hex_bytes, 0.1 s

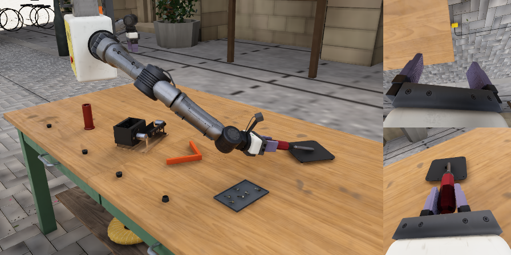R 272 534 1100, 91 26 33, 34 0 -94, 31. L -378 378 2191, 0 100 0, -39 0 92, 94. Base. Camera 1363, -1 39 92, 100 2 0

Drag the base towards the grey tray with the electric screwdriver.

7FC8137FD800800800FFC800800800800800800000800800800
